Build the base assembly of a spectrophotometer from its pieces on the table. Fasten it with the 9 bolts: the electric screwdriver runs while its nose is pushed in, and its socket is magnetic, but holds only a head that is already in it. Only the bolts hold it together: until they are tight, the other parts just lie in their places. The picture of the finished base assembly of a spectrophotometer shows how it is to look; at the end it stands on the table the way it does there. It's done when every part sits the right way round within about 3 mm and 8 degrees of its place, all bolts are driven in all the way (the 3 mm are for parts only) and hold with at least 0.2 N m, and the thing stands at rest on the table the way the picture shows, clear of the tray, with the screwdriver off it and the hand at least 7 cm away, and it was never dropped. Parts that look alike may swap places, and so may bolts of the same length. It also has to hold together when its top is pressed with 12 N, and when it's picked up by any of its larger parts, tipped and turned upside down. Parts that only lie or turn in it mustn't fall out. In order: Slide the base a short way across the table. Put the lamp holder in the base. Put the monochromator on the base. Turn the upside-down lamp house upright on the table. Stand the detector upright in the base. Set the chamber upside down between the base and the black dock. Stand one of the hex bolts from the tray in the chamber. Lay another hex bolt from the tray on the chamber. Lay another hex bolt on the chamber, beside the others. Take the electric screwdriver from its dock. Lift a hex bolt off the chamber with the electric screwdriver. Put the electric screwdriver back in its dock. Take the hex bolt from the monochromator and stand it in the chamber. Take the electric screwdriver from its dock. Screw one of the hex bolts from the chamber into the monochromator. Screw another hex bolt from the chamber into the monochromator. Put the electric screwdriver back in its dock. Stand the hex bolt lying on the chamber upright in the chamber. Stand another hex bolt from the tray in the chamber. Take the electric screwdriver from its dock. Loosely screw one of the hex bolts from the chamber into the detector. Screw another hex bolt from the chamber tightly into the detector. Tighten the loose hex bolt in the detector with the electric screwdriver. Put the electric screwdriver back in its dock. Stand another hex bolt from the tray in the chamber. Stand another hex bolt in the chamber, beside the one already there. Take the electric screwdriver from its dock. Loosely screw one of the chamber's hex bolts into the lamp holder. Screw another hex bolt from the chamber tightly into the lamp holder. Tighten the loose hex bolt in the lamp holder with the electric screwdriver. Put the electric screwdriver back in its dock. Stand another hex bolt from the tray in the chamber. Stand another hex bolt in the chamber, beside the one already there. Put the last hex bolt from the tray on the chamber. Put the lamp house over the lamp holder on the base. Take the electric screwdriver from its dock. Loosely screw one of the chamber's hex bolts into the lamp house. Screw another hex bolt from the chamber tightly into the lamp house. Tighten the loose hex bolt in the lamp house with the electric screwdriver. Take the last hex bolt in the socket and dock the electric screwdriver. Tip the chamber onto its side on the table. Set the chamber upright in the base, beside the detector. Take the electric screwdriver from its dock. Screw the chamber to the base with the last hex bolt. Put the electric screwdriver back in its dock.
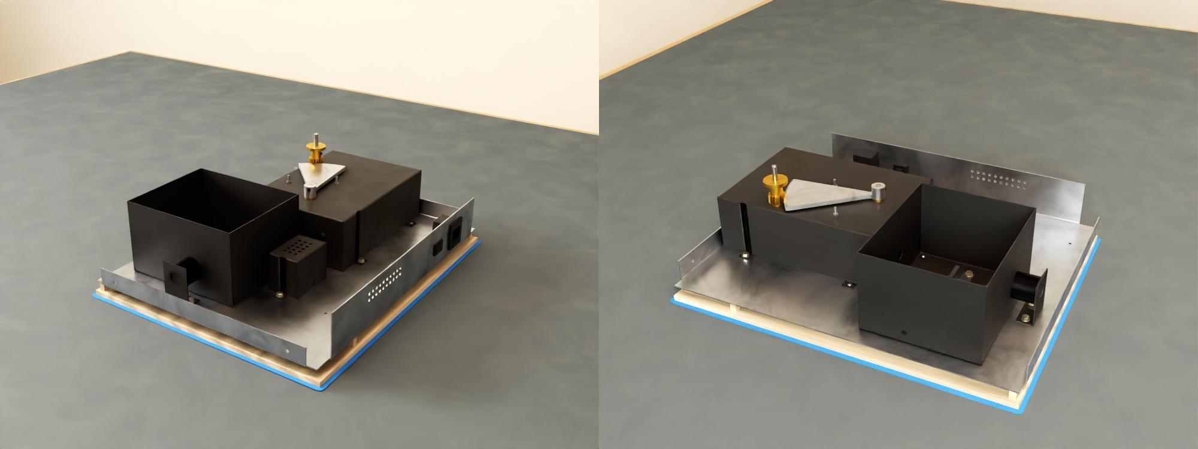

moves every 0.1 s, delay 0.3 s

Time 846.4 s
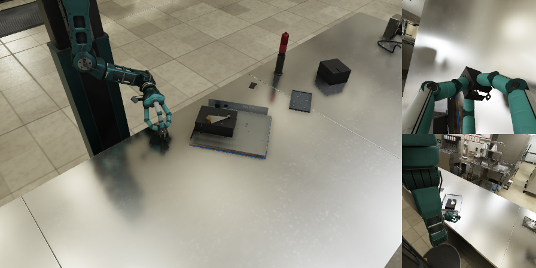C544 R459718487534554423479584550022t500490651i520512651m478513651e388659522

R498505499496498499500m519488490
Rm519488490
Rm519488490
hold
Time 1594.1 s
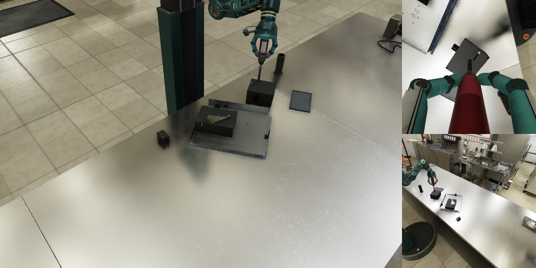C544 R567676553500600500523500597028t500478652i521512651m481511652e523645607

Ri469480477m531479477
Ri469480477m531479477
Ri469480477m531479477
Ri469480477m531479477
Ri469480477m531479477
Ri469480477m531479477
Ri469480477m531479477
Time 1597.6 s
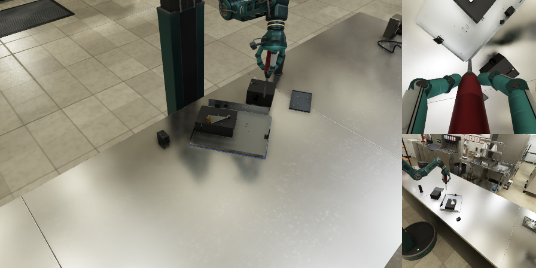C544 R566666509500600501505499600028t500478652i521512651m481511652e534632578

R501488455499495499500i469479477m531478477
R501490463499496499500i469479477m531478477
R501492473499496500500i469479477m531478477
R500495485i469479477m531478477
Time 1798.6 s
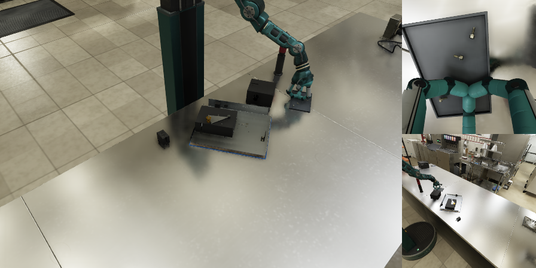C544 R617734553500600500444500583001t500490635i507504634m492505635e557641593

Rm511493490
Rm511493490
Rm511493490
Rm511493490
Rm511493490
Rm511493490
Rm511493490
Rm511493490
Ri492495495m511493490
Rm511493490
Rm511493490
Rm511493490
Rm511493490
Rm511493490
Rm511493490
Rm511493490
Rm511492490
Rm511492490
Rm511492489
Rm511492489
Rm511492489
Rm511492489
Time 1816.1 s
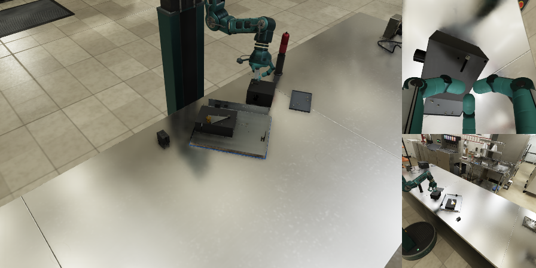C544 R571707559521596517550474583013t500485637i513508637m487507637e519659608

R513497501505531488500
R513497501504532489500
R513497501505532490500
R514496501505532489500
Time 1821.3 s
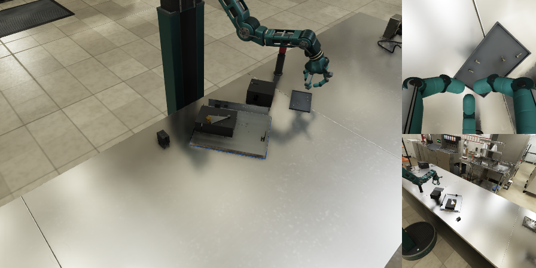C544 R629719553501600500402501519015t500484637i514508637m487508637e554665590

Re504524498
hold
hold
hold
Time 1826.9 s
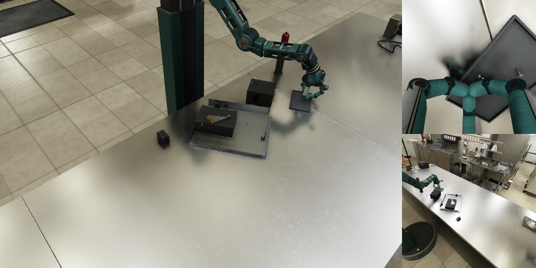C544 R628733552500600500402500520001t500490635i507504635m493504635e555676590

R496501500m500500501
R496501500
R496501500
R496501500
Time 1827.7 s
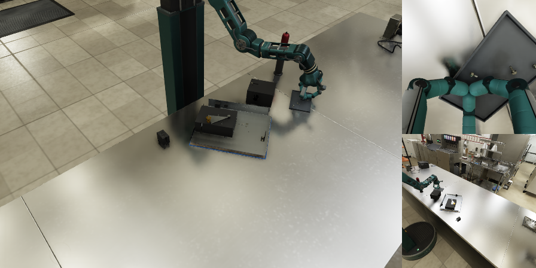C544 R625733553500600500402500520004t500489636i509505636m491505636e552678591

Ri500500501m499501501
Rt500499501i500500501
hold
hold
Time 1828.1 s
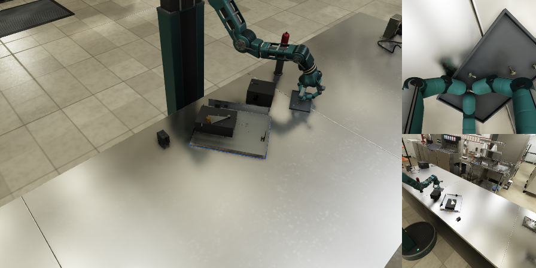C544 R625734553500600500402500520012t500486636i513507636m488507636e552678591

Rt500499502
Ri499500501m500500501
Rt500502499i497498498m503498498
Rt500506496i492495494m508495494
R500501500t500510493i488493490m513493490
R500500500t500507496i491495494m509495494
Rt500506497i491495494m509495494
Rt500505497i491495494m509495494
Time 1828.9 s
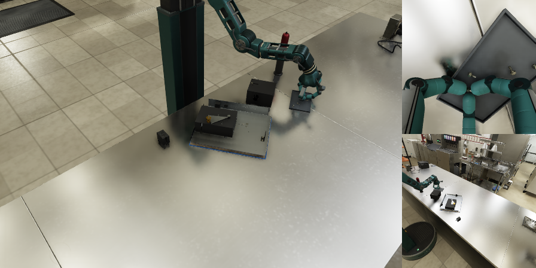C544 R625734553500600500402500520004t500489634i509505634m491505634e552678591

Ri491495493m509495493
hold
hold
hold
hold
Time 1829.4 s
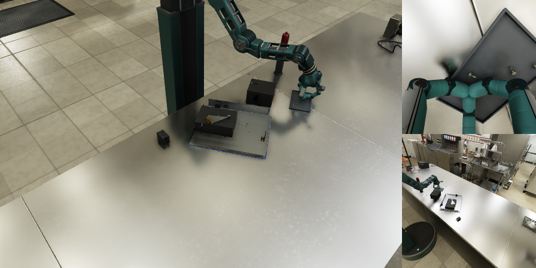C544 R625734553500600500402500520001t500491634i507504633m492504634e552678591

hold
hold
hold
hold
Rt500504497
hold
hold
hold
Ri491495492
hold
hold
hold
hold
hold
Rt500504498
hold
Rm509495492
hold
hold
hold
hold
hold
hold
Rm510495492
hold
hold
hold
hold
hold
hold
hold
hold
hold
Ri490494491
hold
hold
hold
Rt500503498
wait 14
Rt500503499
hold
hold
Rm510494491
hold
hold
hold
hold
hold
hold
hold
hold
hold
hold
hold
hold
hold
R500496500
R500491500
R498484500
R494477500500501499500
R481475500500501498500
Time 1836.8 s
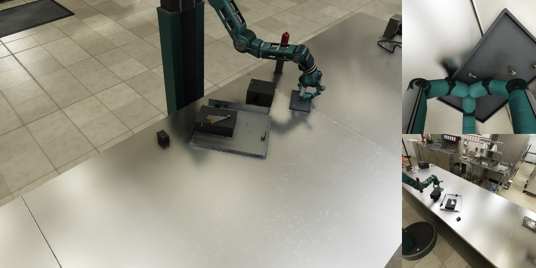C544 R625733553500600500402500520001t500491634i507504633m492504633e552678591

R466477501499501496500
R456478502499502495500t500504498
R451478502499502495500
R451481502499503495500
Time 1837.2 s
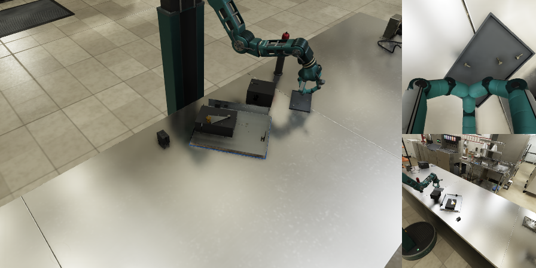C544 R620723553503600499402503521001t500491635i507504633m492504633e545683593

R451485502499503496500
R450489502499503495500
R448492503499503495500i491494491
R449497504500504495500i491494491
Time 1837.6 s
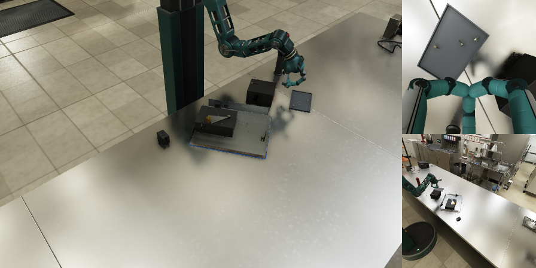C544 R599714554511599497404512524001t500491635i507504633m492504633e529690599

R451502504499504495500i491494491
R460504503499503496500t500504497i491494491m509494492
R471503502499502498500i491494491
R483502501500501499500i491494491
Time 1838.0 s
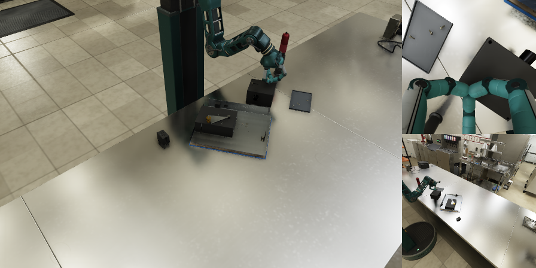C544 R578712556520598494407520529001t500491635i507504633m492504633e514694610

Ri491494491
Ri491494491m509494492
Ri491494492
Ri492494492
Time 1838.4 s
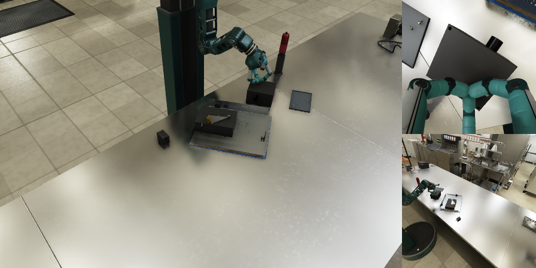C544 R567713557523597493408525531000t500491634i507504633m493504633e509695616

Ri492494493m508495493
Ri492494493
Rt500505498i490493492m509494492
Ri490493492m509494492
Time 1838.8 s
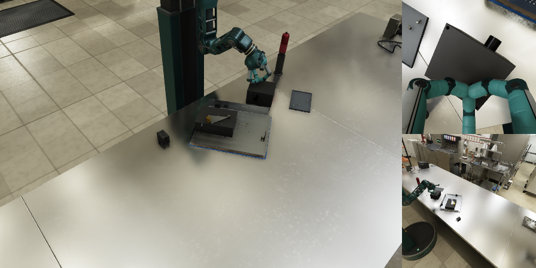C544 R567713557523597493408524531000t500491634i506504632m494504633e509695616

Rt500505499i491493493m508494493
R500501500t500504499i492494493m508495493
R500503500i492493492m508494492
R499506501500501500500t500503499i493494493m507495493
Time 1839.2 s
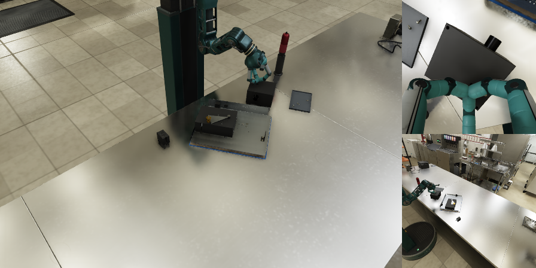C544 R567713557523597493408524531000t500492634i506503633m494503634e509695616

R499506501t500501501i495495495m505496495
R500506500t500500501i498497497m502498497
R500506500t500499501i499497498m501498498
R500505500i499497498m501498498
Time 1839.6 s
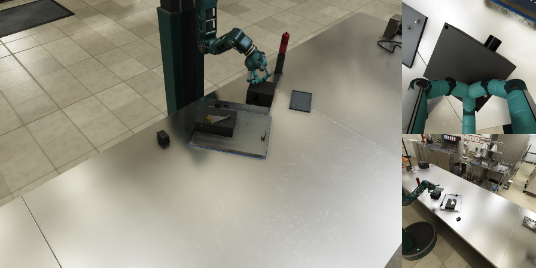C544 R567714557523597493408524532000t500492634i506503634m494504634e509695617

R500503500i499497499m502498498
Ri499497499m502498498
Rt500501500i499497498m502498498
Ri499497498m502498498
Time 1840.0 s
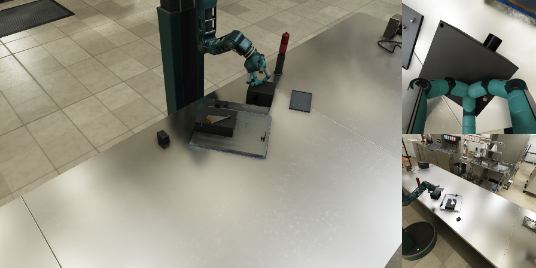C544 R567716557523597492408524532000t500491635i506504634m493504634e508695618

Ri499497499m502498498
Ri499497499m502498498
Ri499497499m502498498
Ri499499499m501499499
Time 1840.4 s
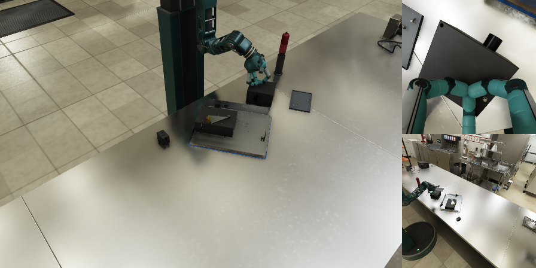C544 R567716557523597492408524532000t500491635i506504634m493504634e508695618

Rt500500499i499500500m501500500
Rt500499500i501501500m499501500
Rt500498500i502501500m498501500
Rt500497500i503502500m497502500
Rt500497500i503502500m496502500
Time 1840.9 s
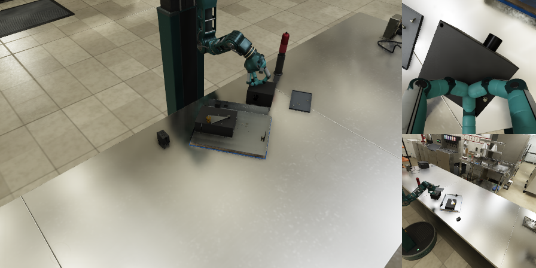C544 R567716557523597492408524532000t500490635i506504634m493504634e508695618

Rt500497500m496502501
Ri503501501m496502501
hold
Ri502501501m497502502
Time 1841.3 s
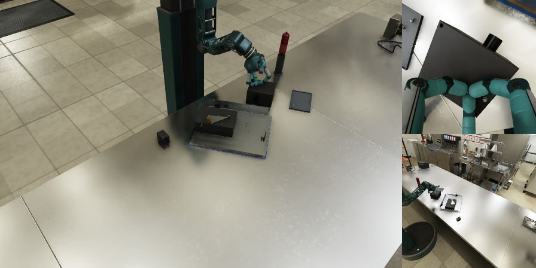C544 R567717557523597492408524532005t500487635i509505633m491505633e508695618

hold
hold
R500498500
R500494500i501501501m498501502
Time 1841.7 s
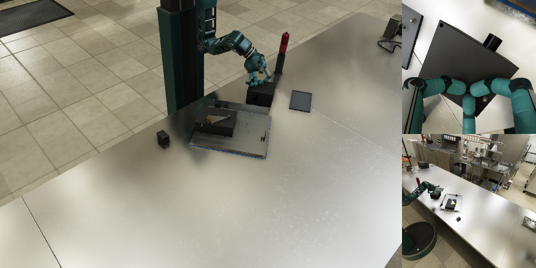C544 R567716557523597492408524532009t500486635i510506633m489506633e508695618

R498487500
R495480501i501500502m500500501
R495482502t500499501i501501502
R497491501m500500501
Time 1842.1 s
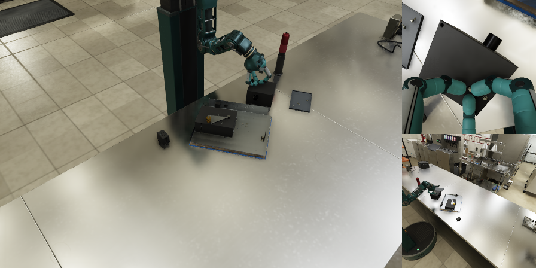C544 R567715557523597493408524532011t500486635i511506634m487507635e509695617

Ri501501501
hold
hold
hold
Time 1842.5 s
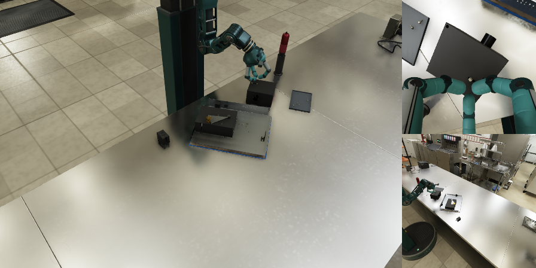C544 R565709558523597492408524532013t500485636i512507636m487507636e510695616

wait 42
R500498500
R500494500
R500489500
R500484499
R500486499
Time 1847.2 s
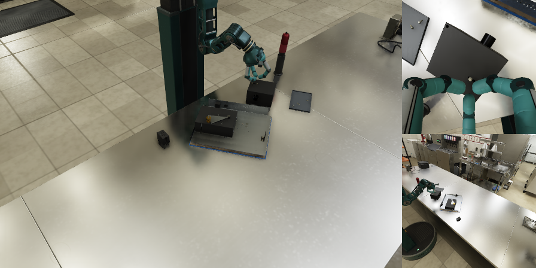C544 R565708558523597493408524532013t500485636i513507636m487507636e510695615

R500492500
hold
hold
hold
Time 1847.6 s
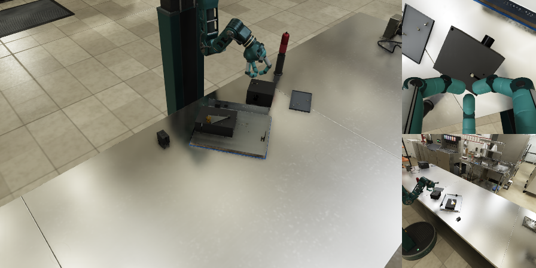C544 R565703558523597492408524532013t500485636i513507636m487507636e512695611

Rm499500500
Rt500493506i506504506m494504506
Rt500477514i523513516m477513516
Rt500452518i541524518m459524518
Rt500442510i551529510m449529510
hold
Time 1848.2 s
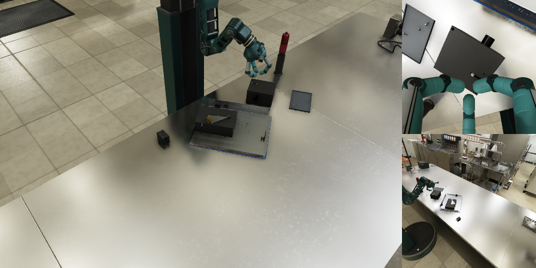C544 R565703558523597492408524532028t500477643i519511643m481511643e512695611

Rt500475497i523513497m477513497
hold
hold
hold
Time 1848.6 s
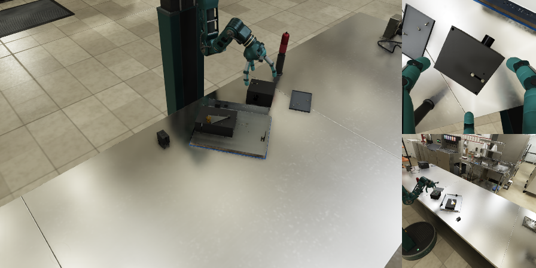C544 R565703558523597492408524532142t500420653i569540654m431540654e512695611

hold
hold
R500497500e500497500
R500491500e500491500
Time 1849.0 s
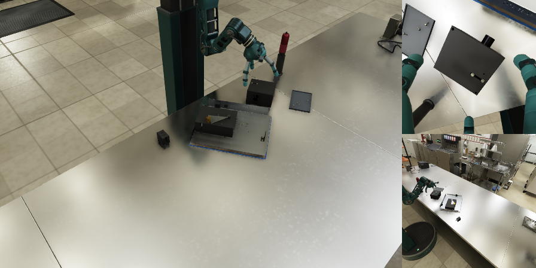C544 R565703558523597492408524532148t500416652i572542653m428542653e512695611

R500485500e500484501
R500480500e499479501
R500476500e499475501
R500471500e500471501
R500468500e499466501
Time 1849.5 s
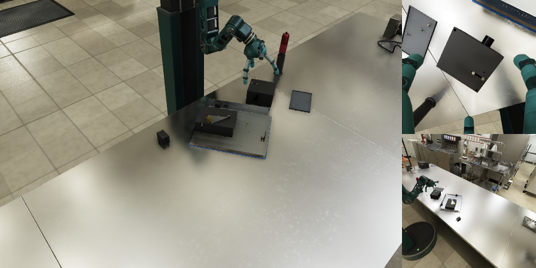C544 R565698558523597492408524532148t500416652i572542653m428542653e512689611

R500466500e498461503
R500464499e497456505
R501464499e496451508
R501465499e494447511
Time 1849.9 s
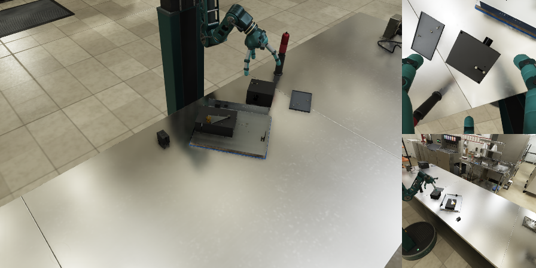C544 R565685558523597492409525532148t500416652i572542653m428542653e513678609

R501467499e491444515
R500470499e490443518
R500474499e488444520
R501478499e488447521
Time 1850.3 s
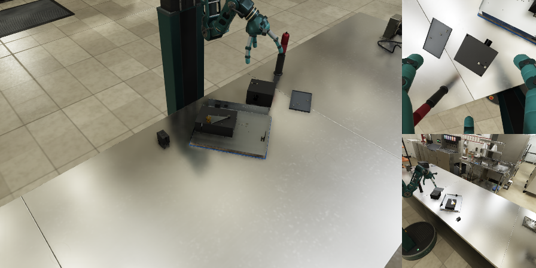C544 R565670558524597491409526532148t500416652i572542653m428542653e515668606

R501484499e488452521
R501490499e488460520
Re490470518
Re492479513
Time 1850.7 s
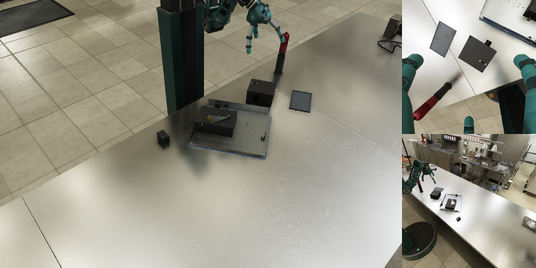C544 R565660558524597491409526532148t500416652i572542653m428542653e514658607

hold
hold
hold
hold
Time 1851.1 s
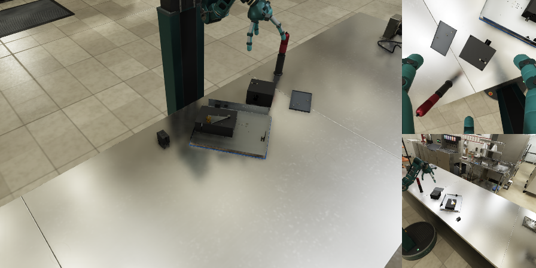C544 R565658558523597493408524532148t500416652i572542653m428542653e512650611

hold
R502500503500499500500t500506501i497498500m503498500
R507501510500496501500t500506501m504498500
R514502519499492503500t500510500i493496500m507496500
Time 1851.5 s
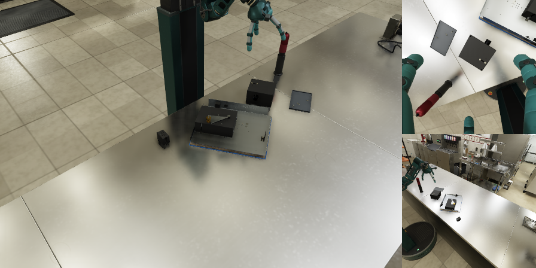C544 R565659558523597493408524532148t500416652i572542653m428542653e512650611

R521504528499488504500t500510499i491495499m509495499
R527506535500486505500t500509499i491495499m509495499
R530506539500484506500t500506500i491495500m509495500
R531505540500483505500t500505500i490494500m510494500
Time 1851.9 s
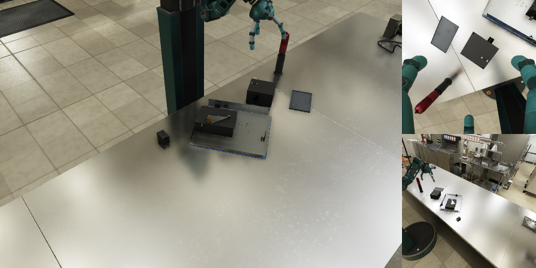C544 R570659564521598493405522524136t500424653i567538653m434538653e513650612

R531505541500483505500t500505500i489494500m511494500
R530505541501483505500t500506500i490494500m510494500
R530505541501483506500t500507500i490494500m510494500
R531505540500483506500t500508500i490494500m510494500
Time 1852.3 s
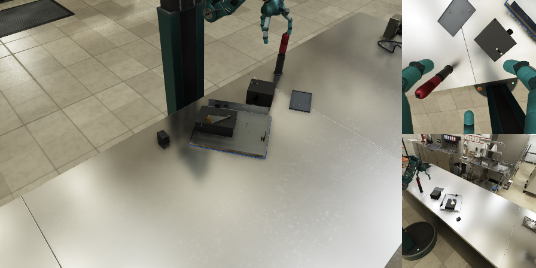C544 R583662580513599497401513500112t500433653i555532653m445532653e518650611

R530505538500484505500t500509500i490494500m510494500
R526505534501486504500t500509500i490494500m510494500
R520504526501489503500t500509500i496497500m504497500
R513502517501493501500t500510500i496497500m504497500
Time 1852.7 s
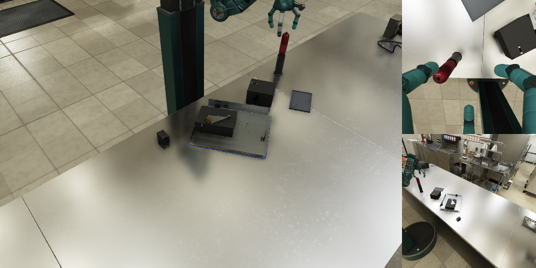C544 R596665597504600499403504475087t500442652i543525653m457525653e529648611

R505500508501497500500t500512500i497498500m503498500
R501500502500499500500t500502500i496497499m504497499
Rt500509498i484491496m516491496
Rt500519495i474485490m526485490
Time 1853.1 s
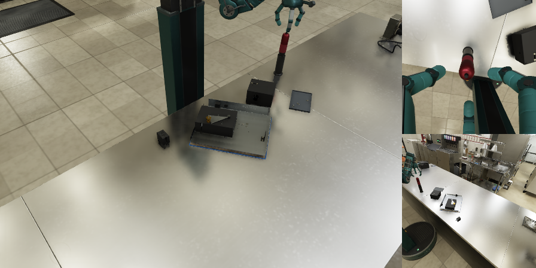C544 R604666607500600500407500462069t500454653i536521653m464521653e535646612

Rt500523493i473485488m526485488
Rt500497501i511506503m489507503
Rt500488504
hold
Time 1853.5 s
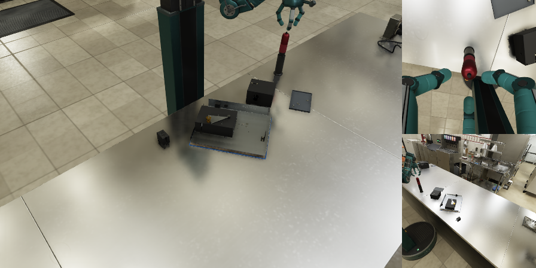C544 R604666607500600500408500462029t500469650i517510647m483510647e535646612

hold
hold
hold
hold
